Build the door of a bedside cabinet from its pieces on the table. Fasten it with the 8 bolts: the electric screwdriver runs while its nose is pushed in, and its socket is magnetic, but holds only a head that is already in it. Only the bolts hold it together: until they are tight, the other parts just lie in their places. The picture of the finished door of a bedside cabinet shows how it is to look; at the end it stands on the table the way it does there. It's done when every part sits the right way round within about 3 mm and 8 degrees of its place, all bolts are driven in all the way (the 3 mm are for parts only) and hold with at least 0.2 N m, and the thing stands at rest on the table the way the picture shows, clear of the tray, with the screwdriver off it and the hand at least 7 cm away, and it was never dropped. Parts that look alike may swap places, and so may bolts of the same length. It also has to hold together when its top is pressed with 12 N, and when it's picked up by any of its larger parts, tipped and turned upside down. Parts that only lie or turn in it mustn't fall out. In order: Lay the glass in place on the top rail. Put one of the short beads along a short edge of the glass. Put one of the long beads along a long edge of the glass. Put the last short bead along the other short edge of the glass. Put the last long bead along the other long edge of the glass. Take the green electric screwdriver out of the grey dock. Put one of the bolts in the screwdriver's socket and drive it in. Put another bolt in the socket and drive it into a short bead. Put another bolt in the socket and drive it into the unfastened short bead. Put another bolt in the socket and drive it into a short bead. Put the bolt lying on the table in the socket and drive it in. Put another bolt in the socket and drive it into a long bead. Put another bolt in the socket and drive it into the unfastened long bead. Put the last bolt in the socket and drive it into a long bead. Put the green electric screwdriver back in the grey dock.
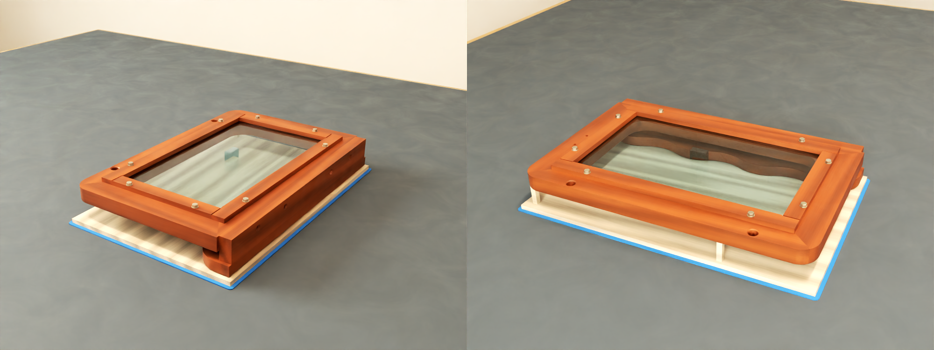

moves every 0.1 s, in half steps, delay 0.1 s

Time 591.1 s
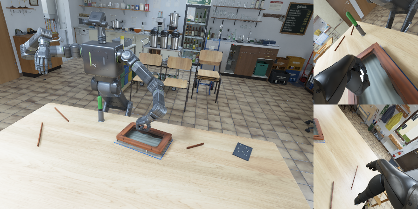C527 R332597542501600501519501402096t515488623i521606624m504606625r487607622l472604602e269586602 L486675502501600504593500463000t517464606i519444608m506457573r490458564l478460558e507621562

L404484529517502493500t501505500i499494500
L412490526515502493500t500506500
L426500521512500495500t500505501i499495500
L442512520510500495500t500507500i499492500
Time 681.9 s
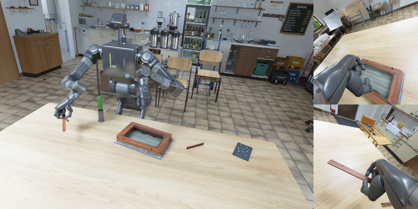C527 R372664504504598482408497462004t517534606i518561608m506545562r490543556l478542551e351635587 L490637507483598493457499590014t517473606i518432607m506456574r490460566l479461559e551624567

B480564500
B480561500
B481559500
B483555500
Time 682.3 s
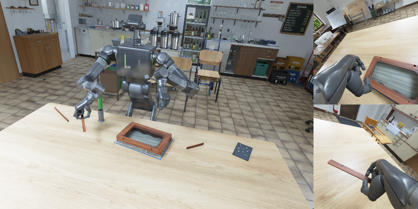C527 R400664506504598482408496462004t517534606i518561608m506545562r490543556l478542551e379635589 L518638509483598493457499590014t517473606i518432607m506456574r490460566l479461559e579624569

B485548500
B487542500
B490534500
B492525500
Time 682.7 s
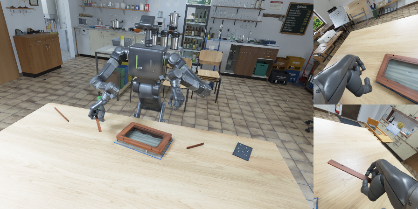C527 R420664508504598482408496462004t517534606i518561608m506545562r490543556l478542551e398635590 L539637510483598493457499590014t517473606i518432607m506456574r490460566l479461559e597624569

B495516500
hold
hold
hold
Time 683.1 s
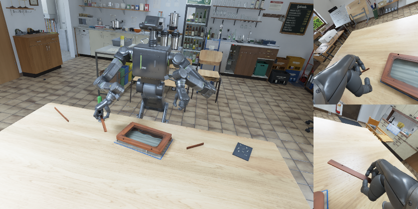C527 R423664508504598482408496462004t517534606i518561608m506545562r490543556l478542551e402635591 L541637511483598493457499590014t517473606i518432607m506456574r490460566l479461559e601624570

hold
hold
hold
hold
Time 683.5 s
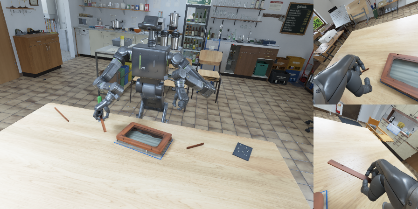C527 R423664508504598482408496462004t517534606i518561608m506545562r490543556l478542551e402635590 L541638510483598493457499590014t517473606i518432607m506456574r490460566l479461559e602624570

hold
hold
hold
hold
